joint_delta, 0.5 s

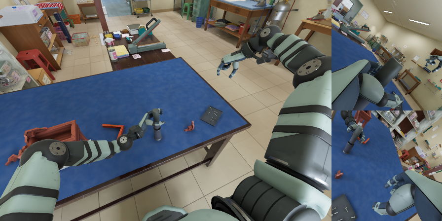R joints 141 47 -10 50 -35 -72 -53, 525 -501 1081, 0 1 -100, 71 71 0, 26, tips 13 13 105, 12 66 106, 5 36 62, -8 34 55. L joints 89 0 29 77 -61 18 11, 503 -169 947, -23 -97 7, -97 23 -1, 56, tips 12 -6 104, 18 -75 105, 3 -74 105, -10 -74 102. Torso joints 705. Base. Head -23 48. Camera 128 -33 1436, 62 -26 -75, -38 -92 0

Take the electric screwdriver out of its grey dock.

R500500500500500500500501t500500500i500499500m500500500r500500500 L497475516489523517505499t500500500i500502500m500501500r500501500 B500500500 E501500
